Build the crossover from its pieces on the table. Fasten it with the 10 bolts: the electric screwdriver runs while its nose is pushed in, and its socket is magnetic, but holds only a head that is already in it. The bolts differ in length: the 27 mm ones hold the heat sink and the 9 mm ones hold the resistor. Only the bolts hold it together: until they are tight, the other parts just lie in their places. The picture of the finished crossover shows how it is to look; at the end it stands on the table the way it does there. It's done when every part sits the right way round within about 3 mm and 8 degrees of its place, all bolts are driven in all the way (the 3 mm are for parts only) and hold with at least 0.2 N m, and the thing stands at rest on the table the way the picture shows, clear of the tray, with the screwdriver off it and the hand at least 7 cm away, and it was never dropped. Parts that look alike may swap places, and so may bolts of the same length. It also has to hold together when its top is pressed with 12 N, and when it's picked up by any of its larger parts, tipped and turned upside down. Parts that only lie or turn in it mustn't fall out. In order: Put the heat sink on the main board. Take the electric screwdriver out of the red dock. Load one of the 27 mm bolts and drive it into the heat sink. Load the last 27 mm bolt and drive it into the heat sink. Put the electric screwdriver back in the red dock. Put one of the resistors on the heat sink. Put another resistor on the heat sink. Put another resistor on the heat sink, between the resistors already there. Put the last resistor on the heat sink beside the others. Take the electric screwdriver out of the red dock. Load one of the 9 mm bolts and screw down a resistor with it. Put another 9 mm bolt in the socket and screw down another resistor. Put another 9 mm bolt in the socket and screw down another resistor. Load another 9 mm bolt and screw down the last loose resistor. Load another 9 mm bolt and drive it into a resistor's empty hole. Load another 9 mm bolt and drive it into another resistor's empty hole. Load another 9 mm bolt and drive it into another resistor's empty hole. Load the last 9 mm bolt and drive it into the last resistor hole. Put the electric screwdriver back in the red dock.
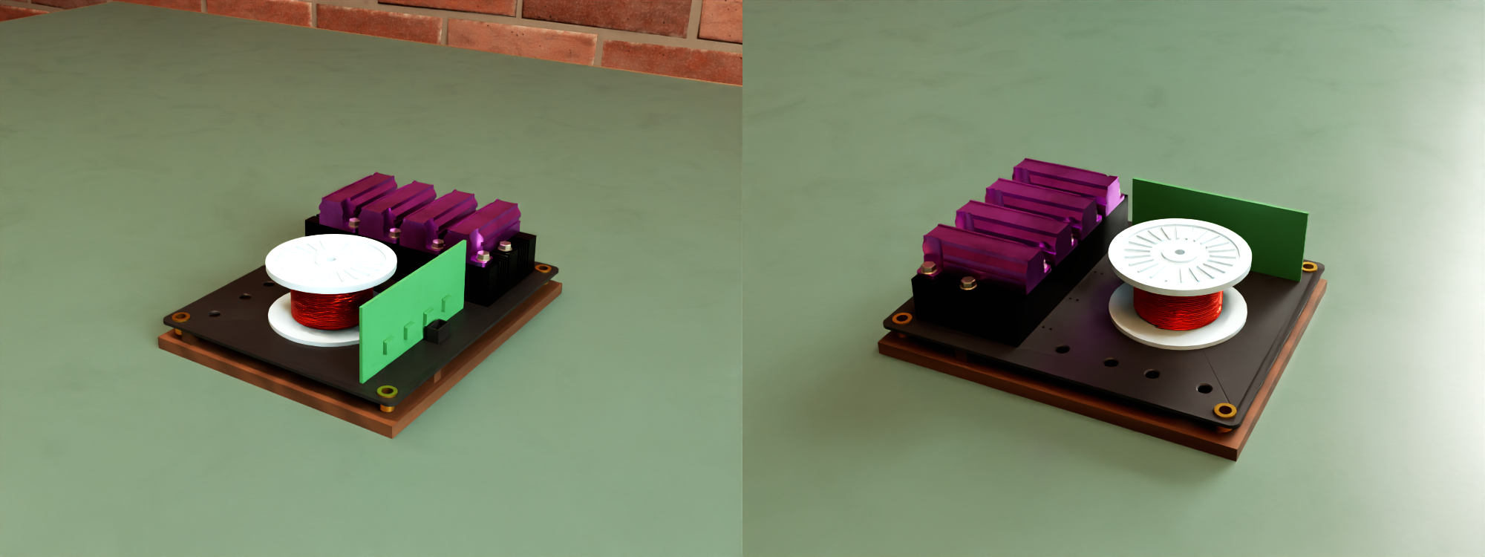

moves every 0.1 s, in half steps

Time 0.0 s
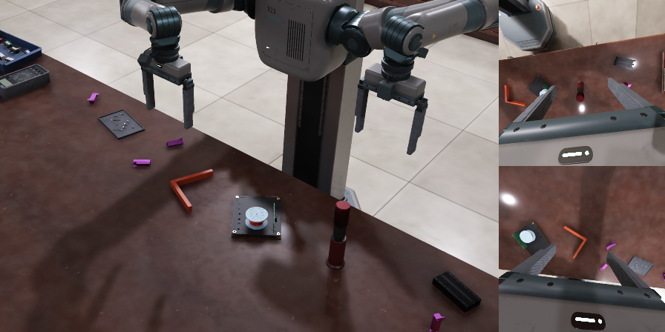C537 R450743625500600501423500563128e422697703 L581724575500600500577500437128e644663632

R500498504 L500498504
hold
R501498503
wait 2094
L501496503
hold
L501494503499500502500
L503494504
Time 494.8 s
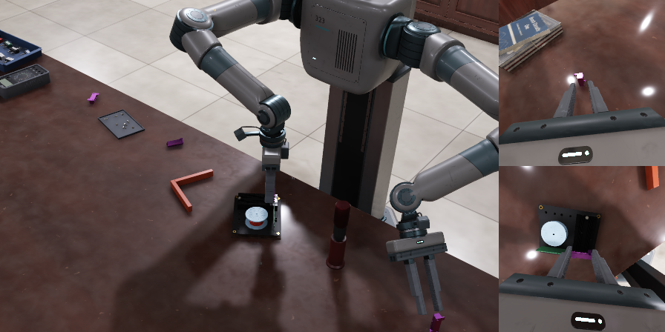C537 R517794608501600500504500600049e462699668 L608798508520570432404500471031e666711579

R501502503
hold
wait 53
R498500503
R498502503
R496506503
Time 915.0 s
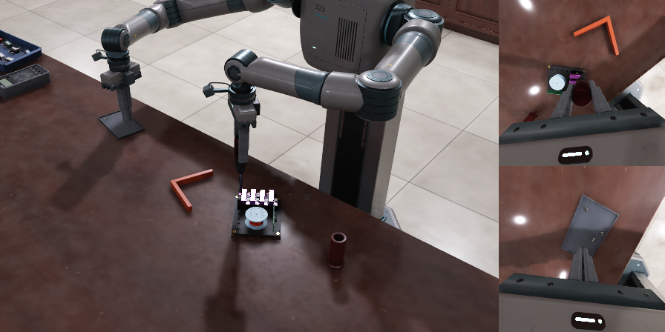C537 R406797705506599489558506581001e435740790 L497766614500600499477501597038e575696580

R514480439485468523500
R517482434484466525500 L503506499
R518484432484464525500
R519486430485464526500
R519486430485464526500e503524479 L502508501
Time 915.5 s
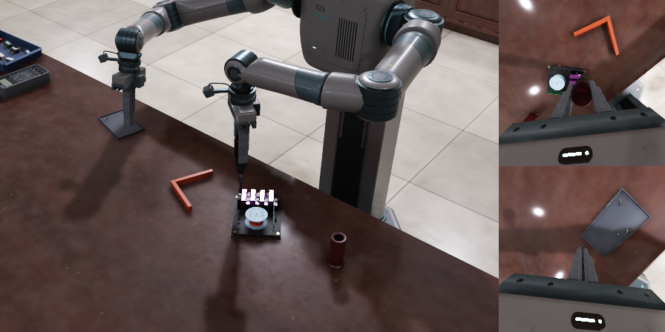C537 R409793691493597478533523591001e435742787 L497766614500600500477500597038e575696580

R516486431484464528500
R516484431483462527500
R516484431483462527500
R520484431484464525500 L503506499
R523484430485464526500
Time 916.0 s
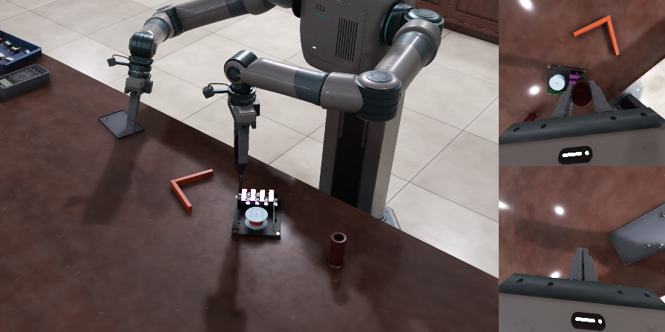C537 R412791676482591463501538593001e435746783 L497767614500600499477501597038e575696580

R520482431485464526500
R520482431484464528500
R520482431483464527500
R523482430483464527500
R528484438484464525500
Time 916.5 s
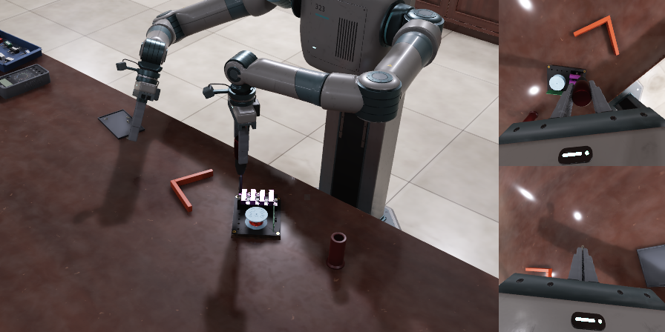C537 R416788661477582448469545584001e436750780 L497767614500600500477500597038e575697580

R538488445485464526500 L502506501
R547492458484464525500
R554494469483464527500
R562496480483464527500 L502506501
R567494483484464528500 L502508501
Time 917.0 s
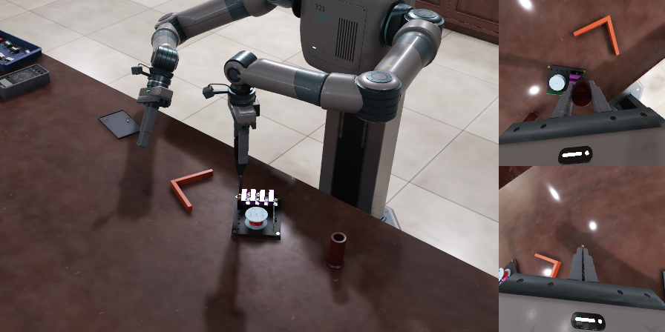C537 R426786652478570432440545566001e438753782 L497767614500600500477500597038e575697580

R571494485485462526500e514514524
R571494485485462526500 L503508499
R571494485484462525500
R570494486484464525500
R572494486484464525500
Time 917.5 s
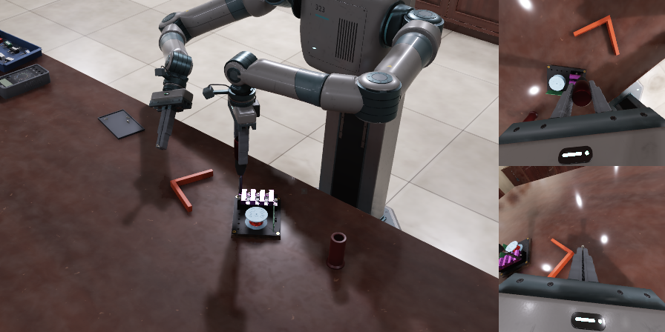C537 R440785649486558420417537541001e441755787 L497767614500600500477500597038e575697580

R574496487485464526500
R574496487485464526500 L504506500
R573498488485464526500
R571496487484464525500
R571496487483462527500
